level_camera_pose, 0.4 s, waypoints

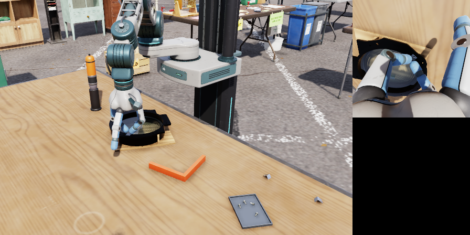R -163 525 953, 1 100 6, -96 0 27, 1, tips 0 -11 155, 110 0 148, 0 8 153, -112 0 148. Base. Camera 1354, 0 45 89, 100 0 0
R459631488501600506404500527001t500500500i500500500m500500500r500500500 B500500500

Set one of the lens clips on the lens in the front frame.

R459631488501600506404500527032t500485503i513500490m500516504r488500490
